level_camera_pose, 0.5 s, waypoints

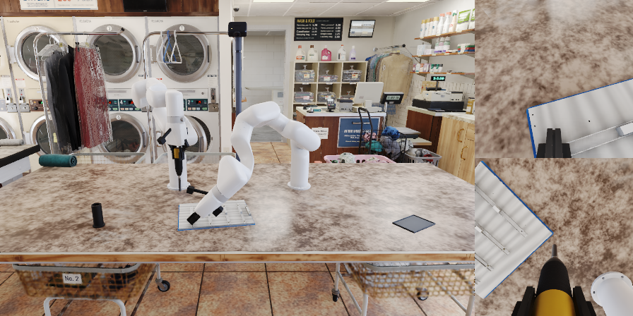R -272 379 1420, 1 100 0, -82 1 57, 35. L -180 586 1185, -70 71 9, 13 0 99, 0. Camera 627, 0 27 96, 100 0 0
R432595605501600500418501557035 L455646546430571509513500599000

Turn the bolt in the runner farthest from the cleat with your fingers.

R432595605502600500418501557000 L455647546435571527539500592000
